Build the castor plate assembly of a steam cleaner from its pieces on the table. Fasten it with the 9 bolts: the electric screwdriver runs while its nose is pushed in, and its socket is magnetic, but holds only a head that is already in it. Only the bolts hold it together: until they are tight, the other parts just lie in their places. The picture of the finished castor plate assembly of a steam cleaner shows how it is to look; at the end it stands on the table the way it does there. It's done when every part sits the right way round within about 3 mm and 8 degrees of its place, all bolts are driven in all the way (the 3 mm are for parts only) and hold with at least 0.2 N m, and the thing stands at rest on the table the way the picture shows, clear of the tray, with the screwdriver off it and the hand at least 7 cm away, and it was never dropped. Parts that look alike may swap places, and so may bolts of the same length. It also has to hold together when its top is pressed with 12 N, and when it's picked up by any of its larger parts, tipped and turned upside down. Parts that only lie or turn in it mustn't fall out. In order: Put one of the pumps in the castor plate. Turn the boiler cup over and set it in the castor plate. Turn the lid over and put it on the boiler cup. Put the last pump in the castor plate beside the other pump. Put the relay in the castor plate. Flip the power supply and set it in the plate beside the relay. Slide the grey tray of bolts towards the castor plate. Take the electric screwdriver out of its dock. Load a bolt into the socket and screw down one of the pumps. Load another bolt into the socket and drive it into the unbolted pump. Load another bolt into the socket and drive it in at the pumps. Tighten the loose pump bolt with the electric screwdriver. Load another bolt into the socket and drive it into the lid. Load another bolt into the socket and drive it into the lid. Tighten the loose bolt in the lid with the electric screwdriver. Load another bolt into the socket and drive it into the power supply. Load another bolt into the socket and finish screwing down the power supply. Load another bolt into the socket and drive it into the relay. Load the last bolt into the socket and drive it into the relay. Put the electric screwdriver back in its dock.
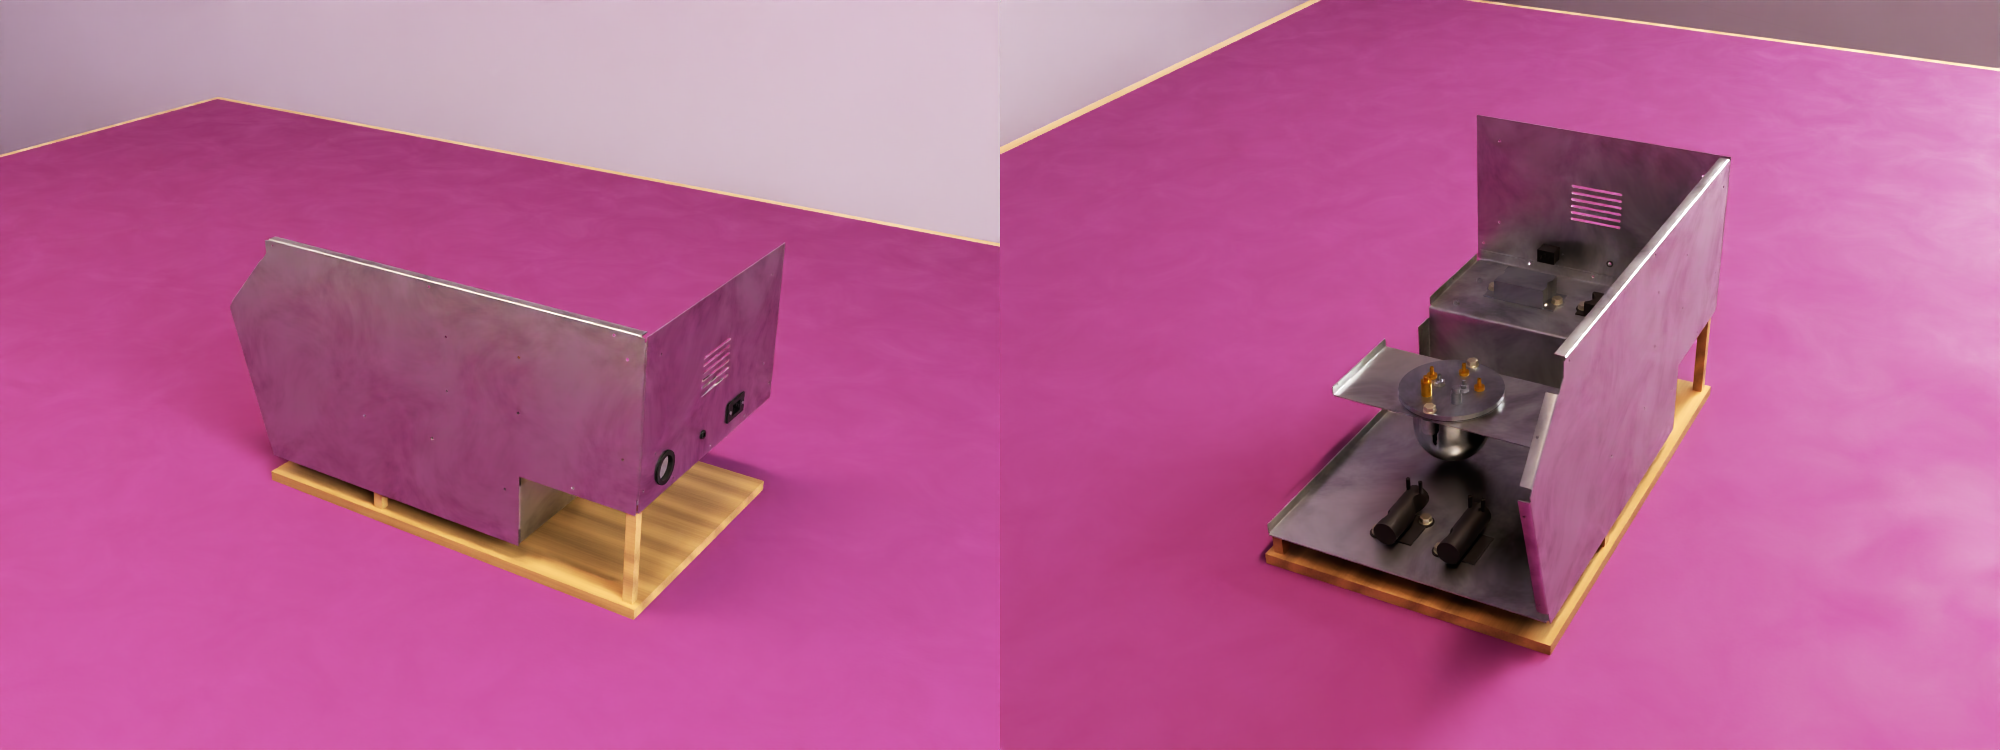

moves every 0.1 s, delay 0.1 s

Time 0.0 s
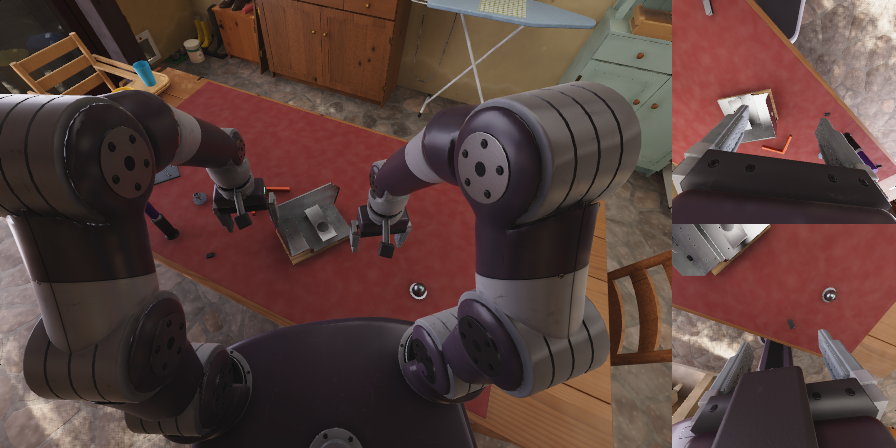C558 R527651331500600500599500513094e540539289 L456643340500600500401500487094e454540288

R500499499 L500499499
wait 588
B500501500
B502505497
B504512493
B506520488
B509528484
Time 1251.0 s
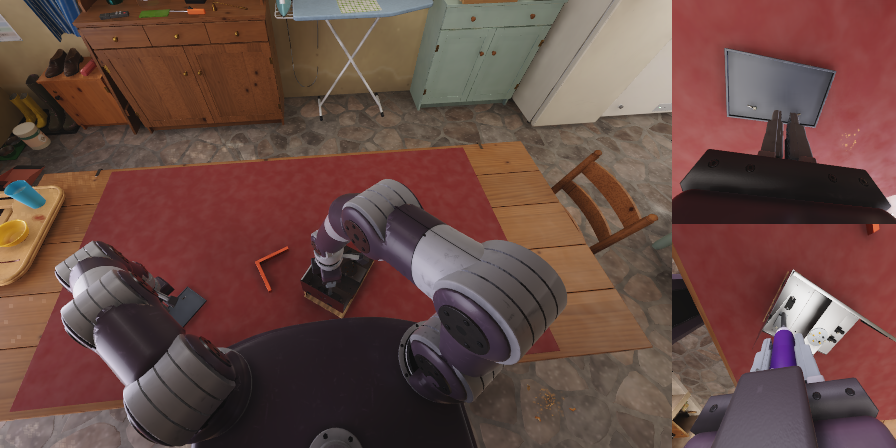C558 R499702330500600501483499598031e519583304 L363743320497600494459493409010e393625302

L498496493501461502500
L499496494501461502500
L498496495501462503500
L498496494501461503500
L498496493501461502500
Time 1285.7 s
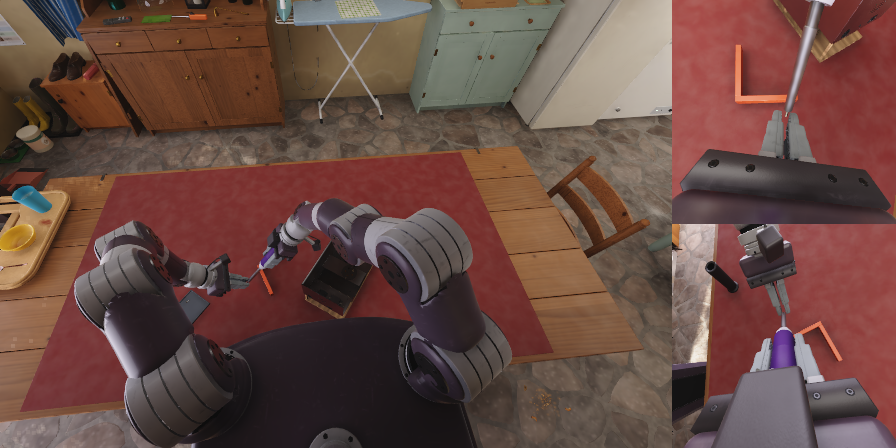C558 R451703346441579482479506598031e515610314 L428735339557580517528501404009e407622312

R518475497501500495500 L487495498509516507500
R525470492502501491500 L482494497511522510500
R531469488503501487500 L477493497514527512500
R536469485504501483500e506450485 L474492497516531514500
R540470485504501481500 L474492497516532514500
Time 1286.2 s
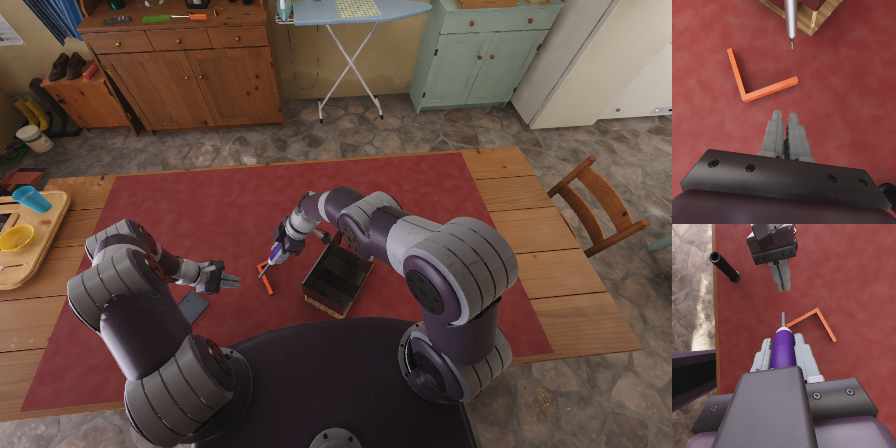C558 R463690343453587487482504598031e519590308 L418733338550586514490522403009e405618310

R543471485505502481500 L473493498514532514500
R546473483504502480500 L473495497513533513500
R545473484504501480500 L473493497512533513500
R543477486504501482500 L474493496511534513500
R537485488504501485500e505479488 L474494497510535513500
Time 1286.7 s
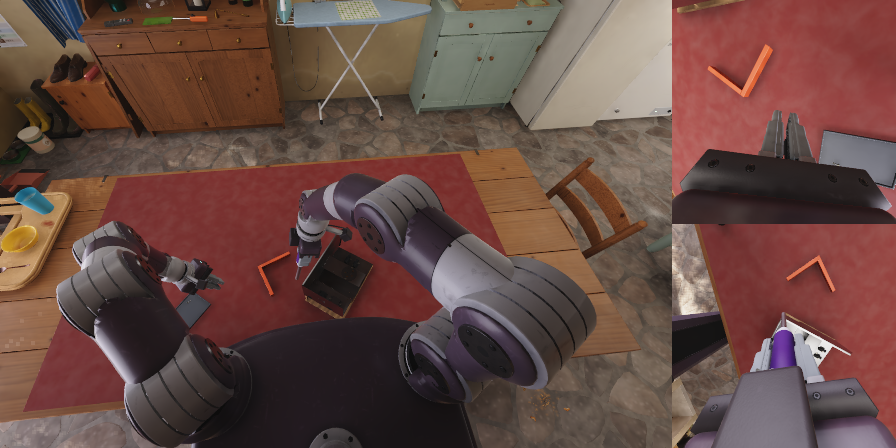C558 R485679335485599496486502599031e524572297 L404732337537592511433534434009e403616308

R528493491503501488500e500485496 L474494498510535513500
R517501494501501492500 L473493498509534512500
R509506496e495498505 L474493496507535512500
R504505498 L474492496506535511500
R502501499501500500500 L474491497505536511500
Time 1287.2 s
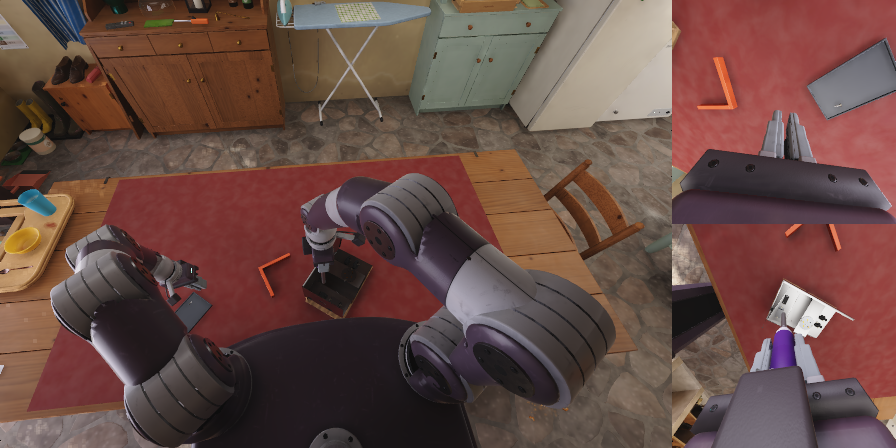C558 R495682332499600499487501599031e524572297 L389733336522597508403523494009e401617306

L475492497504535511500
L474491497503535511500
L477492496503531510500
L481495497502525508500
L487498498501518506500
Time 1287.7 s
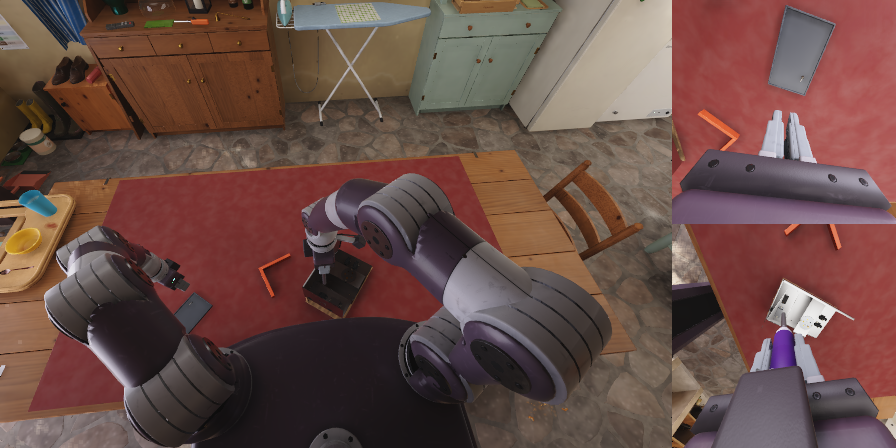C558 R495683332499600500487500599031e524573297 L376730334509599505415505552009e400615304

L493500499501511504500
L497500499501505502500
hold
L501499499
hold
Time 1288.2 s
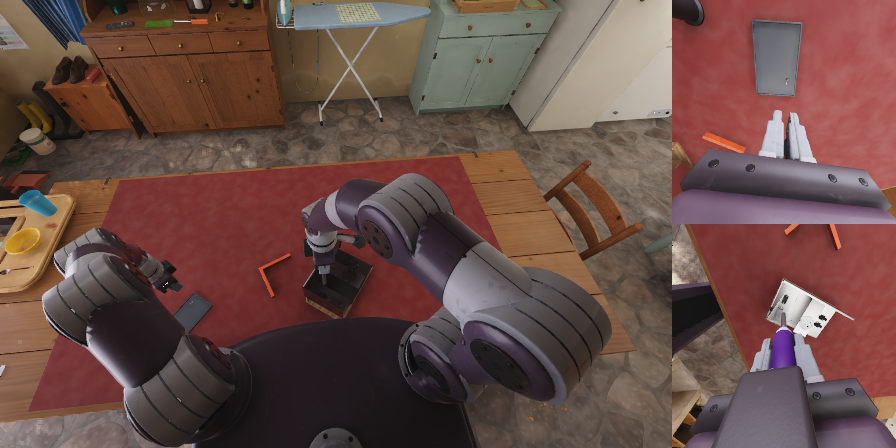C558 R495683332499600500487500599031e524573297 L373730334505600505423501564009e399616304

hold
hold
R502502499 L501502499
R502509499e499511501 L501509499
R501517499e500520500 L501517499
R501523499e500526499 L501524499
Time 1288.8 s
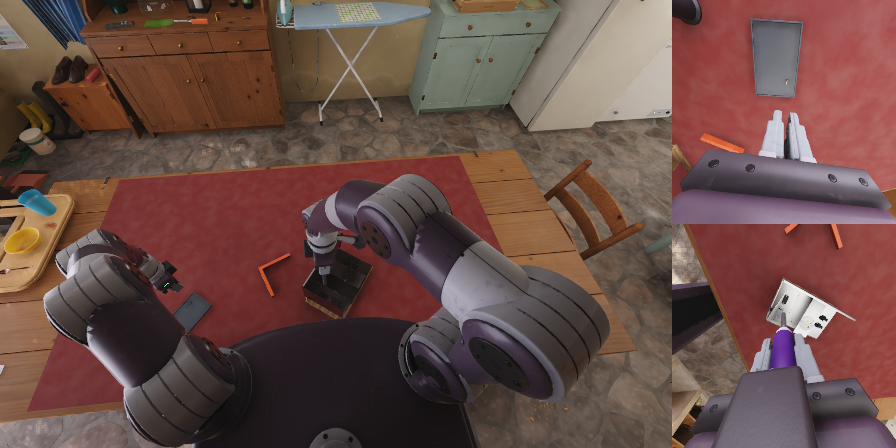C558 R495684332499600500487500599031e524573297 L373731334505600505423501563009e399617304

R501527499e500530500 L501528500
R502530499e500533500 L501530499
R501531499e500533500 L501531499
R501529498e500531500 L501529499
R501525498e499527500 L502525499
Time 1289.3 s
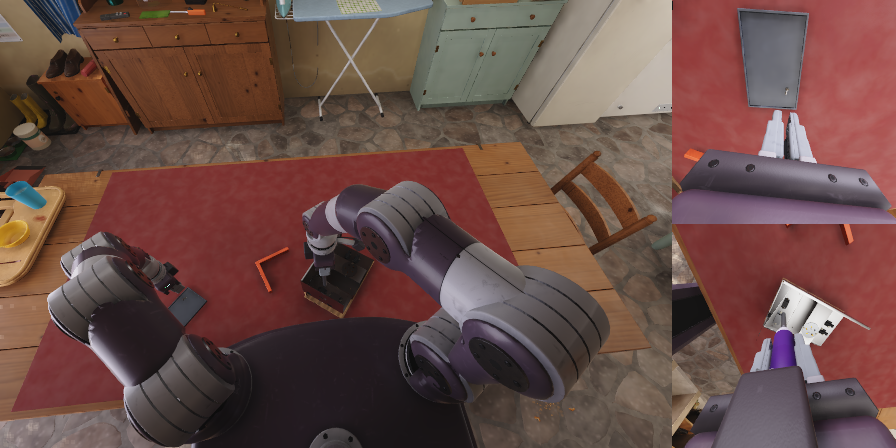C558 R495687332499600500487500599031e524577297 L373735334505600505423501563009e399620304

R501518499e500520500 L501518500
R501510500 L501511499
hold
R501500499
hold
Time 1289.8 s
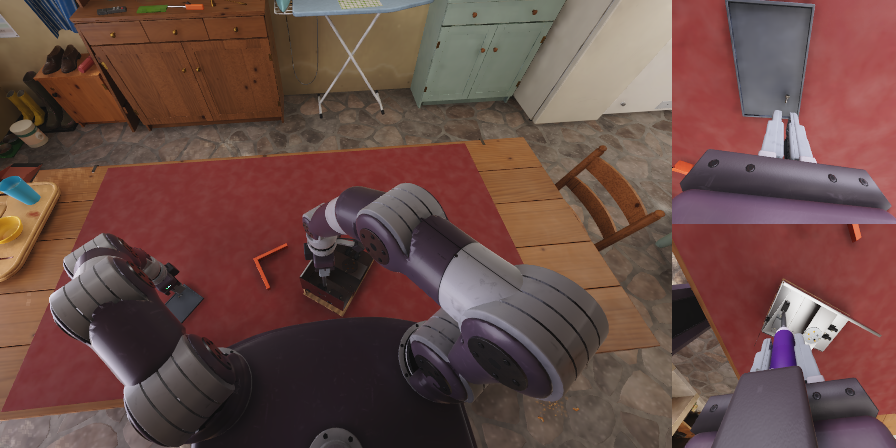C558 R495688332499600500487500599031e524577297 L373735334505600505423501563009e399621304

hold
hold
hold
hold
hold
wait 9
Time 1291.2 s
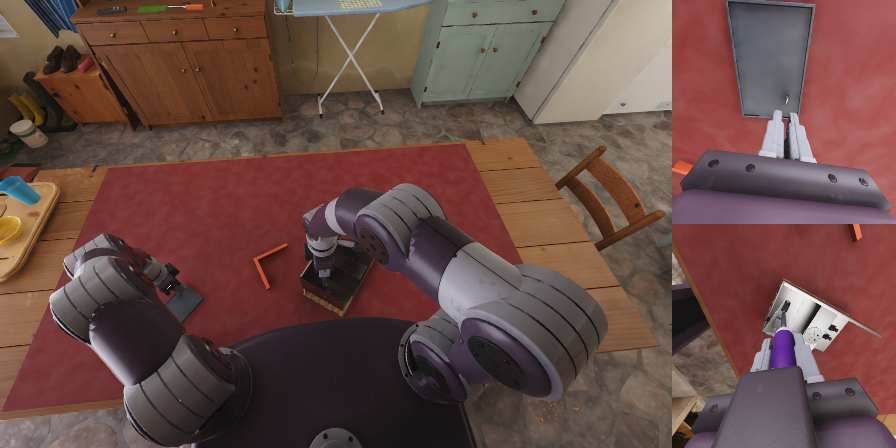C558 R495688332499600500487500599031e524577297 L373735334505600505423501563009e399621304

hold
hold
hold
hold
hold
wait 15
